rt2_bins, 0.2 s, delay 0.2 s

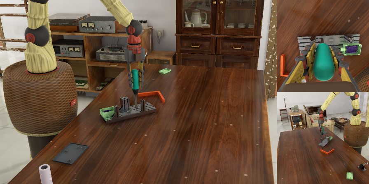R 581 -18 194, -2 -1 -100, -75 -67 2, 36. Base. Camera 1083 -1502 809, -29 87 -39, 95 29 -4

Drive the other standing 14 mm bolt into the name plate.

0 128 128 128 128 128 128 255 128 128 128
